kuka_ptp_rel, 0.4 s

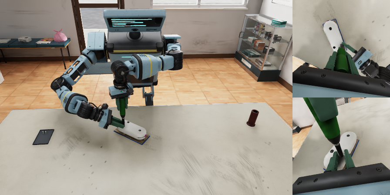R joints 83 42 -61 92 -65 55 -65, 537 -83 67, 0 88 -48, 100 0 0, 20. L joints 130 -4 -92 66 99 -91 89, 536 -75 182, 1 0 -100, 34 -94 0, 30. Torso joints 353. Camera 1402 -4 785, -84 5 -54, 6 100 0

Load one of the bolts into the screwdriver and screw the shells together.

R: GRIP(20.8)
L: PTP_REL {A1 -0.05, A2 0.13, A3 -0.02, A4 0.16, A5 -0.04, A6 0.05, A7 0.02}
L: GRIP(0.2)
